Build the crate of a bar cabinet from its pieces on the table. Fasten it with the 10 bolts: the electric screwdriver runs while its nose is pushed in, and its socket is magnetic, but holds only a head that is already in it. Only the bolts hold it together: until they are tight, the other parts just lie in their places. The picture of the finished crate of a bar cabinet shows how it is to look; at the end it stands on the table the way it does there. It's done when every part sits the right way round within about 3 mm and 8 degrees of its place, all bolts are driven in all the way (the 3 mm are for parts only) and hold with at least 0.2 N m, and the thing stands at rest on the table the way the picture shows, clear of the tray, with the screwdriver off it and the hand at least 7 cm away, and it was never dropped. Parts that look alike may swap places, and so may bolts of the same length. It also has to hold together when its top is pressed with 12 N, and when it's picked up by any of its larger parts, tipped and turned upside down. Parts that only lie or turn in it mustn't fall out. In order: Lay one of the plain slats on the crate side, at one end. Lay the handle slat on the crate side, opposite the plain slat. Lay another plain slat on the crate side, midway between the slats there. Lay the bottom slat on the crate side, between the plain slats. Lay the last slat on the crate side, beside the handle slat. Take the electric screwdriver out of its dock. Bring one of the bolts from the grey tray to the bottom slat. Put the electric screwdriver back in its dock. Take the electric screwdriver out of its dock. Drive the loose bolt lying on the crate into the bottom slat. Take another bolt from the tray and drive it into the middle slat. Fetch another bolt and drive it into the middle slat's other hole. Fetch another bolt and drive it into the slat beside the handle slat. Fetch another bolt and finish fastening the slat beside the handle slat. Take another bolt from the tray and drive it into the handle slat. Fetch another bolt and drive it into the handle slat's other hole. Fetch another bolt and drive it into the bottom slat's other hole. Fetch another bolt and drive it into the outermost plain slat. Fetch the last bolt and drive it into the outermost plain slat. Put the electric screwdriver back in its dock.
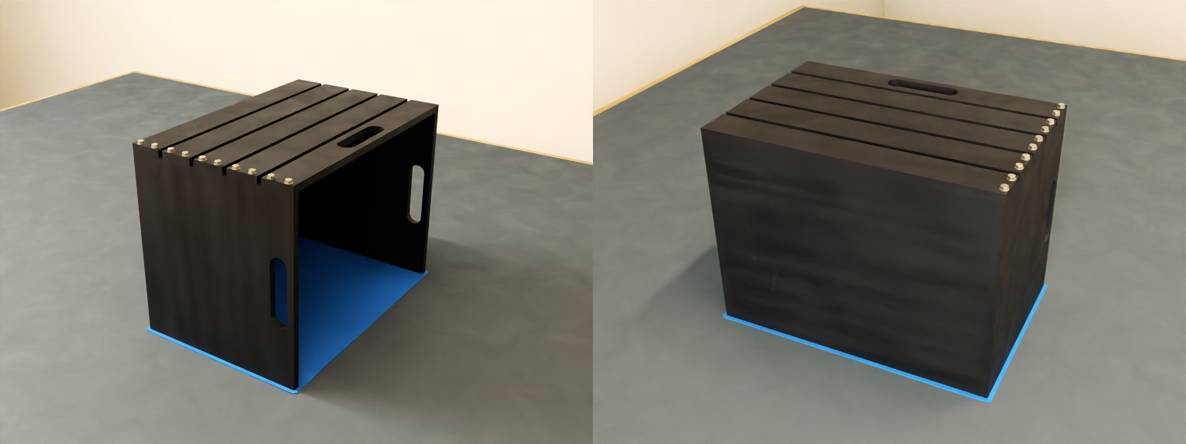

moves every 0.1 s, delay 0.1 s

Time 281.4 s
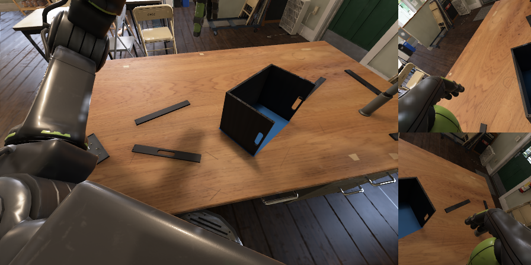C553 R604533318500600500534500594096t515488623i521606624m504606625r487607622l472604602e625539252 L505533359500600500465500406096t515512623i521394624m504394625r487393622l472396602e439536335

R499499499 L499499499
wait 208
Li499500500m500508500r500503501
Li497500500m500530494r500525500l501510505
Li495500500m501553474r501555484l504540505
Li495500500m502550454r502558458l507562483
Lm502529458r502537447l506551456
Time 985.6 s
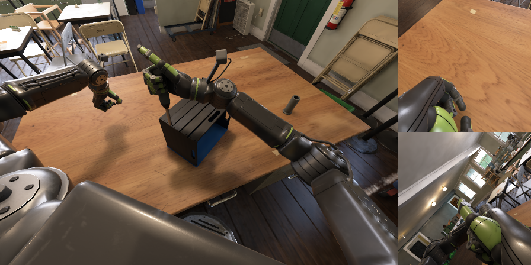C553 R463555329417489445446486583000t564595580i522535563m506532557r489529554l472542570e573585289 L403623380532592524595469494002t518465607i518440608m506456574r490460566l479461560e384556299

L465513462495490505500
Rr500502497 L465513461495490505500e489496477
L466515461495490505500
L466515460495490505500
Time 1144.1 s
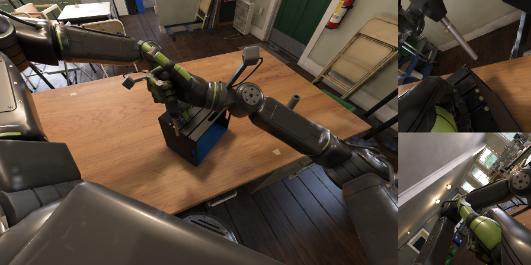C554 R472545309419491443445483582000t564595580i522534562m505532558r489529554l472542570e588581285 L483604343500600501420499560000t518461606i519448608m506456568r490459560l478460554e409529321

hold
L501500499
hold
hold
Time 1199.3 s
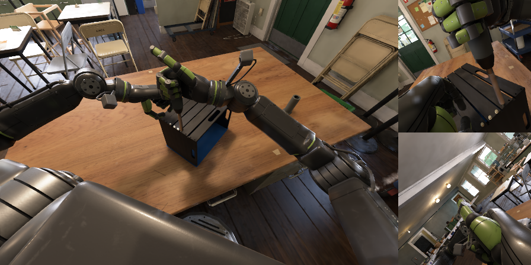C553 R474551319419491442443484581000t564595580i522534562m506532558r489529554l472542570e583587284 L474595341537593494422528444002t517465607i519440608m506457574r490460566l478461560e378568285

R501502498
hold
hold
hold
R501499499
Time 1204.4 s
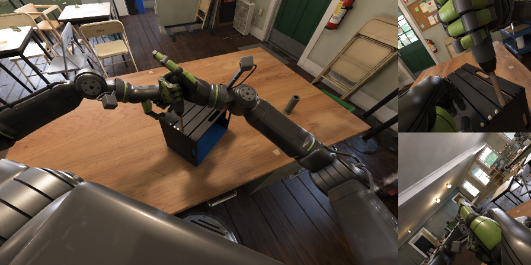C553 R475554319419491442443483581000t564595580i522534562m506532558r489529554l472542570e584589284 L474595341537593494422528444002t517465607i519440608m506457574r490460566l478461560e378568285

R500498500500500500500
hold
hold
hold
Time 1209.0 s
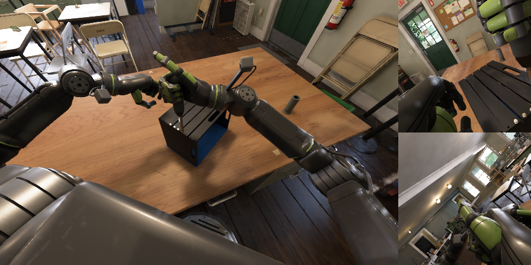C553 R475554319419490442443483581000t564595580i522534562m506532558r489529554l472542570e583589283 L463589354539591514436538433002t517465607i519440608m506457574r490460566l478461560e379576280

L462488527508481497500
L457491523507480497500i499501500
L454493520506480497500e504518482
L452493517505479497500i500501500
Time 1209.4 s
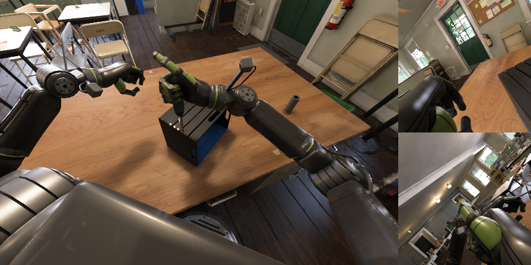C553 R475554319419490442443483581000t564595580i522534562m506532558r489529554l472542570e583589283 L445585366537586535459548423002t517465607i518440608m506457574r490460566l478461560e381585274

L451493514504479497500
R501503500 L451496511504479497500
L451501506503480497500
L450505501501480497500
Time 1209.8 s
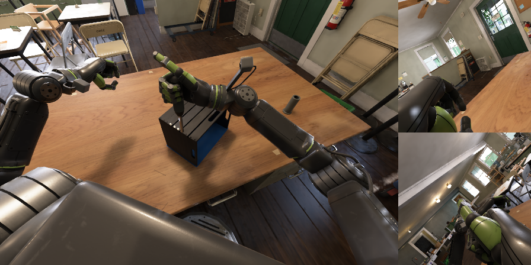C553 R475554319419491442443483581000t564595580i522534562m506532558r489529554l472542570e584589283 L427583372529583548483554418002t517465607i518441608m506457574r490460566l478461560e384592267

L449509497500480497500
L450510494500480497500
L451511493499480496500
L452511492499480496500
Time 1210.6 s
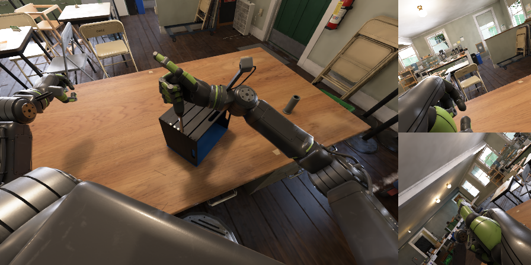C553 R475555319419490442443483581000t564595580i522534562m506532558r489529554l472542570e583589283 L381593366506582558540551424002t517465607i518441608m506457574r490460566l478461560e392605256

L464522470497482497500
L465522470497483496500
L464523470496483496500
L464525470495483496500
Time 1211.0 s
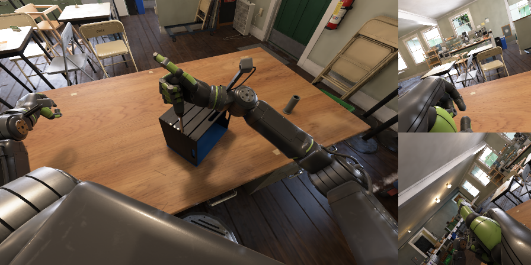C553 R475555319419491442443483581000t564595580i522534562m506532558r489529554l472542570e583589283 L364603354497584554561545435002t517465607i518441608m506457574r490460566l478461560e399611248

L465525469496483496500
R502503500 L468525467496483496500
L474525464495483496500
L479525461495484496500e514506486
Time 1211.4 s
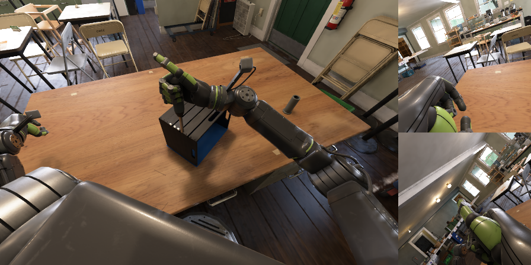C553 R475555319420491441443483581000t564595580i522534562m506532558r489529554l472542570e584589283 L351613341490587548577537448002t517465607i518441608m506457574r490460566l478461560e405614244

L485524458495485497500
L488525456494485496500
L489524458494485496500
L488525458494485496500
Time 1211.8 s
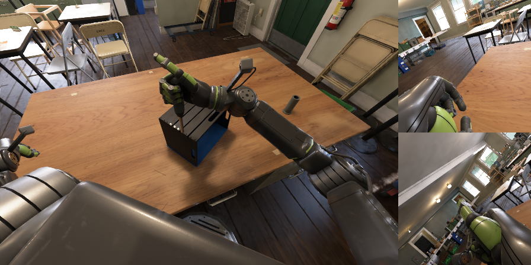C553 R475555319419491441443483581000t564595580i522534562m506532558r489529554l472542570e584590283 L342626321485592537590528467002t517465607i518441608m506457574r490460566l478461560e412617238

L487525457494485496500
L487525457494486496500
R500502500 L488524460494486496500
R500501500499500500500 L490521465495488497500e506501493
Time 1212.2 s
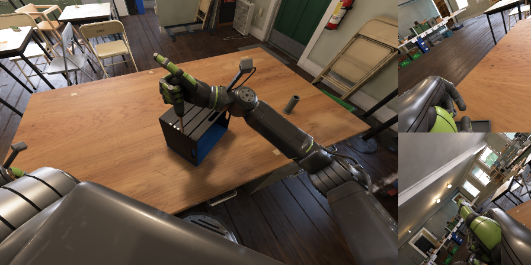C553 R475555319419491441443483581000t564595580i522534562m506532558r489529554l472542570e583590283 L336637302484595526597520485002t517465607i518441608m506457574r490460566l478461560e418619234

R500499500 L493515474496491498500
R500498500499500500500 L496508484497495499500
L499503494
hold
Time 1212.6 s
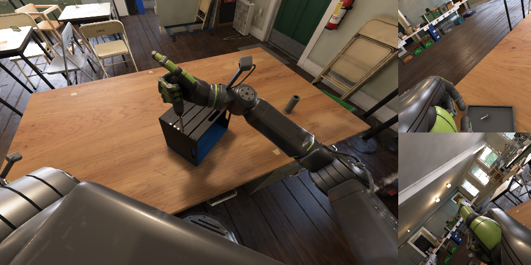C553 R474554319419492441443483581000t564595580i522534562m506532558r489529554l472542570e584588284 L333643292485597520598517495002t517465607i518441608m506457574r490460566l478461560e420620231

hold
hold
L501498500
hold
hold
hold
hold
L501499500
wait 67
R501500500 L501500501500501500500
R501498500 L500504505500504500500
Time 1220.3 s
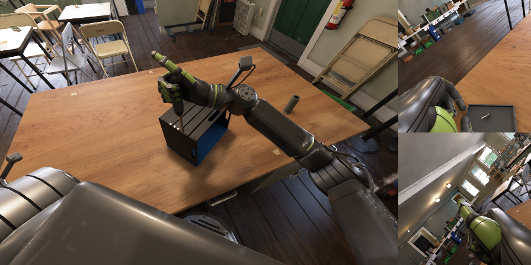C553 R474554319419491442443483581000t564595580i522534562m506532558r489529554l472542570e584588284 L333643292485597519598517495002t517465607i518441608m506457574r490460566l478461560e420620231

R501495500 L500508510501508500500
R501491500 L500513514501511501500
R501486500 L500515512500510501500
R501484499 L500514507500506500500
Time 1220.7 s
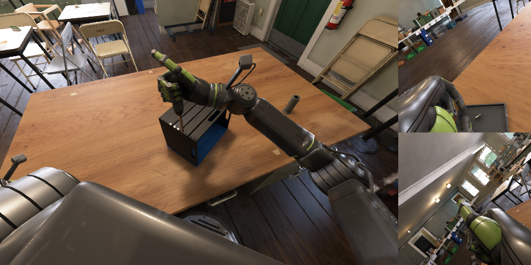C553 R474553319419490442443484581000t564595580i522534562m505532558r489529554l472542570e583588284 L333647296486597521597517485002t517465607i518441608m506457574r490460566l478461560e419619230

R501484499501500499500 L501511503501503500500
R501486499 L501508501
R500491497 L501504500500500500500
R499495491
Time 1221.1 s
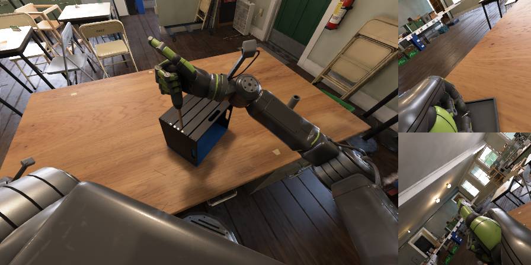C553 R474547319419491442443484581000t564595580i522534562m505532558r489529554l472542570e584584286 L333653298488597523596517479002t517465606i518441608m506457574r490460566l478461560e419619231

R497498484500500500500e506496499
R495499475
R494499471 Lt500497500i500505500
R496498476
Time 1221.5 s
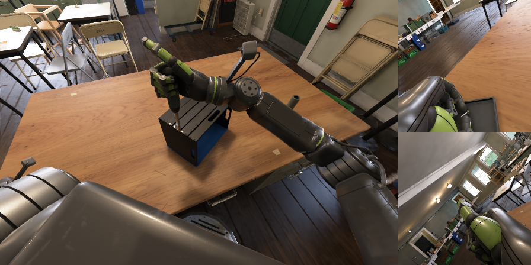C553 R472546313419491442443484581000t564595580i522534562m505532558r489529554l472542570e586582286 L333653298488597522596517479001t517465606i518441608m506457574r490460566l478461560e419619231

R498498485 Li500505500
R500499493 L500500500t500498501i501505500
hold
L501500499t500498501
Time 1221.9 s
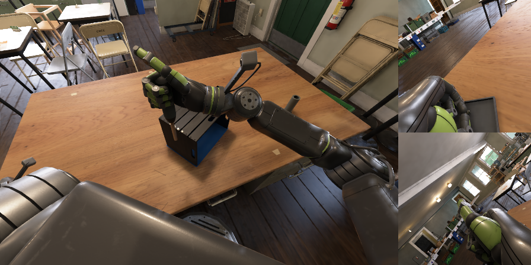C553 R471546306419491442443484581000t564595580i522534562m505532558r489529554l472542570e589581285 L333653298488597522596517479000t517461606i519446608m506457574r490460566l478461560e419619231

R501499500 L501501499t500501500i500502499
Lt500500499i500503497m500500498r500500498l501500498
Lm500500497r500500497
Lt500498500i501504498m500500497l501500497
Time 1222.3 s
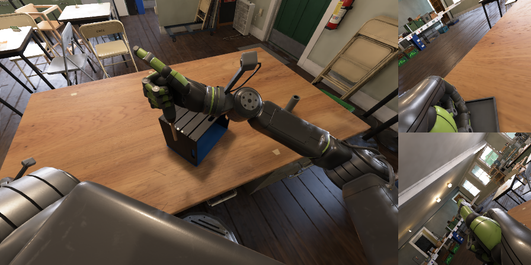C553 R471546306419491442443484581000t564595580i522534562m505532558r489529554l472542570e588581285 L333653298488597522596517479000t518461606i519448608m506457574r490460565l478461559e419619231

Lt500498500m500500497r500500497
Lm500500497l500499498
Lm500500497r500499498l500499498
hold
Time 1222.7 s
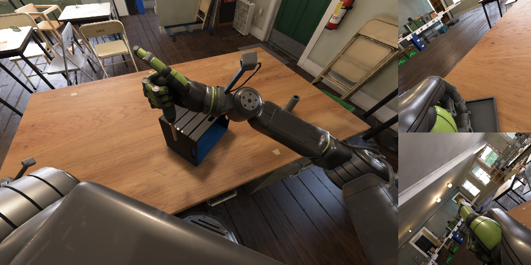C553 R471546306419491442443484581000t564595580i522534562m505532558r489529554l472542570e588581285 L333653298488597522596517479000t518461606i519448608m506456569r490460562l479461556e419619231

Lr500499499
Lr500499499
L501500500
L501498500
L501495500
L501490500
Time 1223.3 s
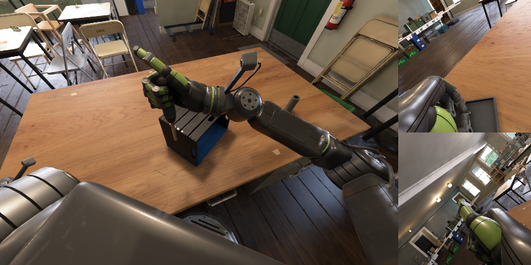C553 R471546306419491442443484581000t564595580i522534562m505532558r489529554l472542570e588581285 L333653298488597522596517479000t518461606i520449608m506456568r490458560l479460555e419619231

L501486500
L501486499
L501490499t500497498
L501494499
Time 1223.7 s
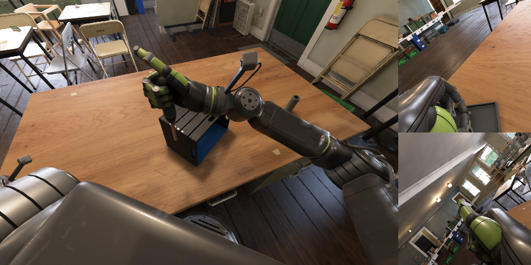C553 R471546306419491442443484581000t564595580i522534562m505532558r489529554l472542570e589581285 L333649298488597522596517479000t517461606i520449608m506456568r490458560l479460555e418618230

hold
hold
Li500502499
L501499500
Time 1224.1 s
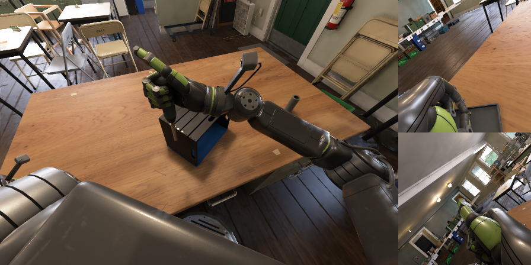C553 R471546306419491442443484581000t564595580i522534562m505532558r489529554l472542570e589581285 L333648298488597522596517479000t517461606i520449608m506456568r490458560l479460555e418618230

hold
hold
hold
L501496500
L501491500
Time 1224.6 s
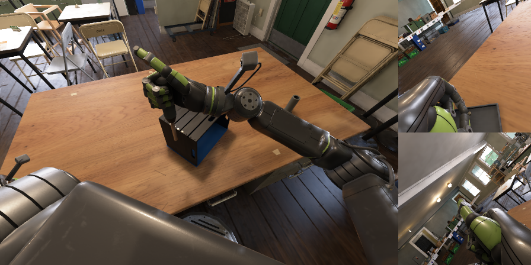C553 R471546306419491442443484581000t564595580i522534562m505532558r489529554l472542570e589581285 L333648298488597522596517479000t517461606i519449608m506456568r490458560l479460555e418618230

L504485503500501500500
L509481508500503499500
L518482516501506496500
L527486525501509494500
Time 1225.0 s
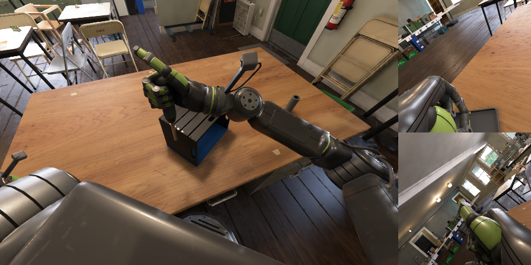C553 R471546306419491442443484581000t564595580i522534562m505532558r489529554l472542570e589581285 L335643300489597523596516477000t517461606i519449608m506456568r490458560l479460555e416617230

L534490532501511493500
L537493535502512493500t501497498e493499507
L538494536502513493500
L538494536502514492500
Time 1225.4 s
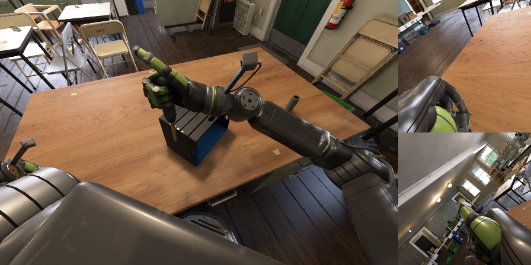C553 R471546306419491442443484581000t564595580i522534562m505532558r489529554l472542570e589581285 L348639313501597525593508463000t517461606i519449608m506456568r490458560l479460555e414617232

L538494537502513492500
L539494537501513492500
L539494536502513492500
L539493536502513493500
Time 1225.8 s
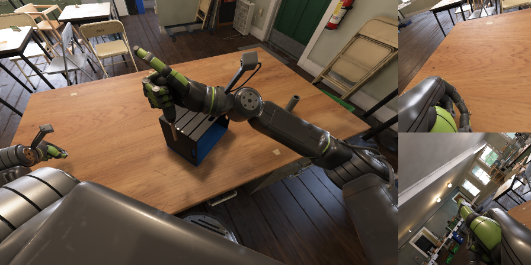C553 R471546306419491442443484581000t564595580i522534562m505532558r489529554l472542570e589581285 L365637329517595525584499446000t517461606i519449608m506456568r490458560l479460555e410617239

L540490534502514494500
L542486530502514494500
L544482526503514494500
L544479524503514495500
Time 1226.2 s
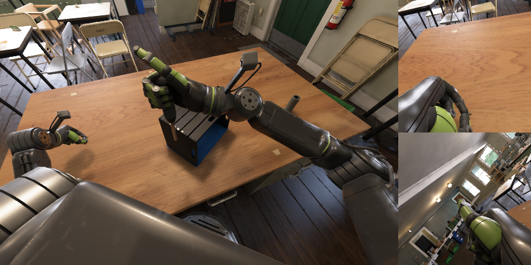C553 R471546305419491442443484581000t564595580i522534562m505532558r489529554l472542570e589581285 L383633343531592523571493430000t517461606i519449608m506456568r490458560l479460555e408617248

L543477523503515495500
L543476522503515495500
L543476523503515496500
L543476523503515496500
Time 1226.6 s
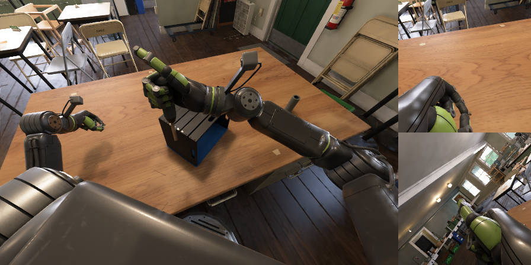C553 R471546305419491442443484581000t564595580i522534562m505532558r489529554l472542570e589581285 L402624353542589518554491416000t517461606i519449608m506456568r490458560l479460555e405616258

L544477523503515495500
L544478523503514495500
L545478521504515496500
L546477517504517496500
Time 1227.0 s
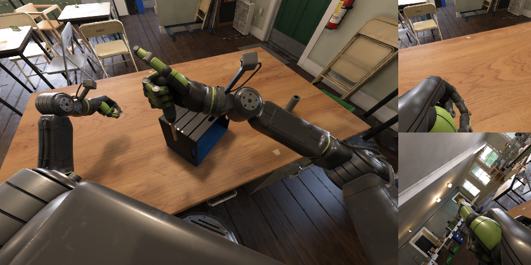C553 R471546305419491442443484581000t564595580i522534562m505532558r489529554l472542570e589581285 L421615363551585511534492406000t517461606i519449608m506456568r490458560l479460555e404614271

L547477514505518497500
L548476512505518497500
L549476509506519497500
L550475507506519498500
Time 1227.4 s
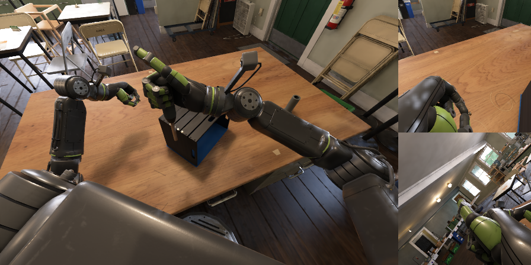C553 R471546305419491442443484581000t564595580i522534562m505532558r489529554l472542570e589581285 L441605370556583502508497400000t517461606i519449608m506456568r490458560l479460555e404610284

L550475507506519498500
L549476506505519498500
L549476503506520498500
L548475498506521498500
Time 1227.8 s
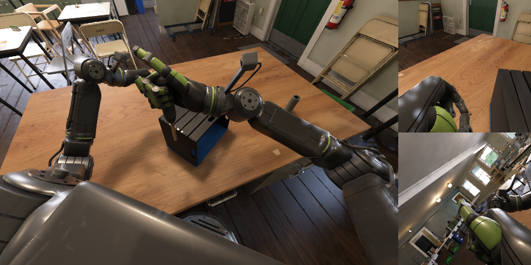C553 R471546305419491442443484581000t564595580i522534562m505532558r489529554l472542570e588581285 L462595373558581492480505402000t517461606i519449608m506456568r490458560l479460555e409605297

L547475493507522499500
L546475489508523500500
L545476488508524500500
L544476488507524500500e531486528
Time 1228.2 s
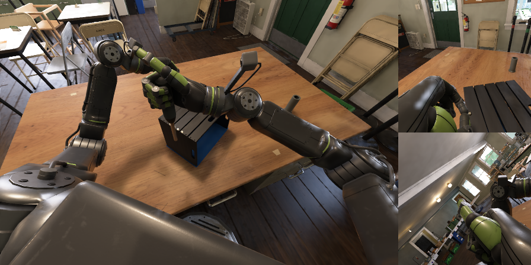C554 R471546305419491442443484581000t564595580i522534562m505532558r489529554l472542570e588581284 L482586370554582482449514415000t517461606i519449608m506456568r490458560l479460555e417601310

L540477486507524501500
L535478483508524502500
L530480480508524503500
L527482478507524503500
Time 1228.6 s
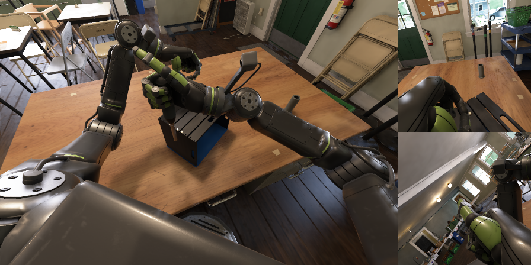C554 R471546305419491442443484581000t564595580i522534562m505532558r489529554l472542570e588581284 L498577364543586473422521441000t518461606i519449608m506456568r490458560l479460555e429594320

L524484478507524503500
L521487478506523503500
L516490478506524504500e512479513
L510492479506524505500e502474512
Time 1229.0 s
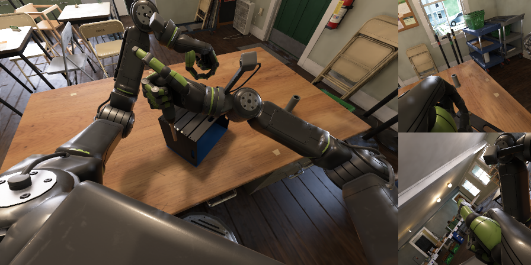C554 R471546305419491442443484581000t564595580i522534562m505532558r489529554l472542570e588581284 L508570356529591469406521474000t518461606i519449608m506456568r490458560l479460555e439587327

L505496480506524505500e498475510
L501501480505523505500e498478508
L496511481504523506500e495483505
L491520483503524507500e492487503
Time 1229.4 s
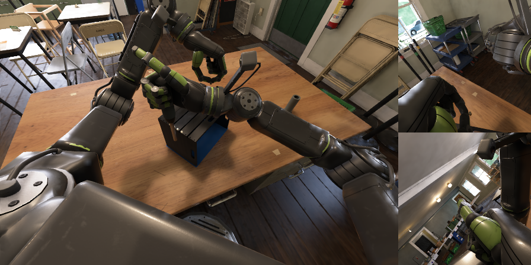C554 R470546305419491442443484581000t564595580i522534562m505532558r489529554l472542570e588581285 L510569347510595470402514510000t518461606i519449608m506456568r490458560l479460555e439577332

L485528486501523507500e487490500
L480534487500521507500e483492498
L475537489499519506500e478492497
L472539492498517505500e479497496
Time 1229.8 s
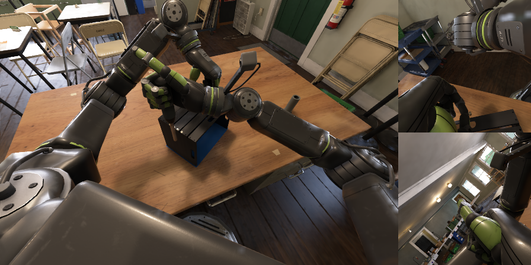C554 R470546305419491442443484581000t564595580i522534562m505532558r489529554l472542570e588581284 L503581341491596473410503543000t518461606i519449608m506456568r490458560l479460555e433572332

L476534495498512503500e484499496
L485529498498508502500
L494522499e497504498
L499515499500501501500
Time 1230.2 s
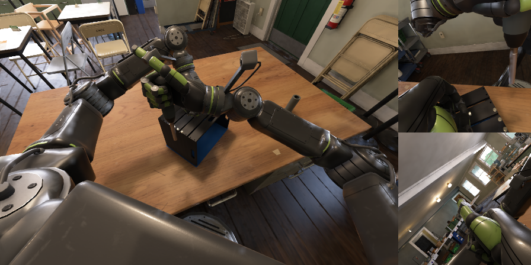C554 R471545305419491442443484581000t564595580i522534562m505532558r489529554l472542570e588581285 L493596340480594473420500559000t518461606i519449608m506456568r490458560l479460555e426571330

L500506499
hold
hold
L501499499
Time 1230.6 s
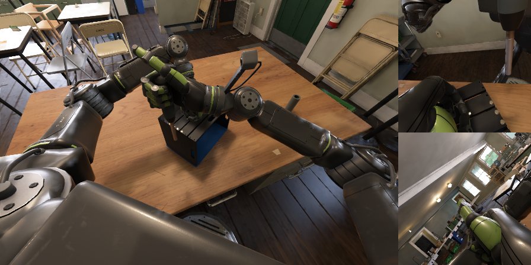C554 R471545305419491442443484581000t564595580i522534562m505532558r489529554l472542570e588580285 L492600340479594473420500560000t518461606i519449608m506456568r490458560l479460555e425572329

hold
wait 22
L501501499
L501503499
L500505499
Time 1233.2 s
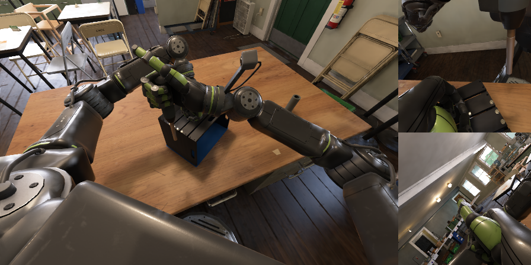C554 R471545305419491442443484581000t564595580i522534562m505532558r489529554l472542570e588580285 L492601340479594473420500560000t518461606i519449608m506456568r490458560l479460555e425572329

L500506499
L500505499
L501503499
hold
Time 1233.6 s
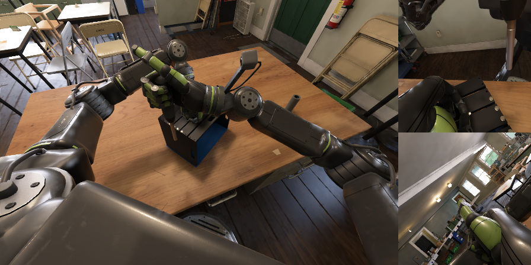C554 R471545305419491442443484581000t564595580i522534562m505532558r489529554l472542570e588580285 L492603340479594473420500560000t518461606i519449608m506456568r490458560l479460555e425574329

hold
hold
hold
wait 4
Lt500498499i500501500
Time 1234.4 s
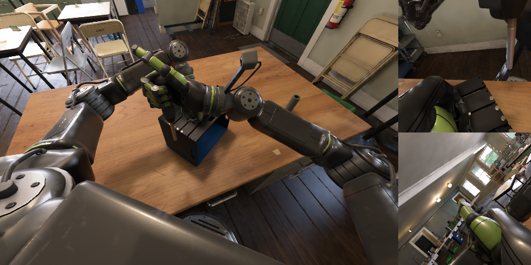C554 R471545305419491442443484581000t564595580i522534562m505532558r489529554l472542570e588580285 L492604340479594473420500560000t518461606i519449608m506456568r490458560l479460555e425574329

Lt500499500i500501500
Lt500502500i500498500
Lt500505501i499495500
Lt500507500i499491500m500500502r500500502l500500501
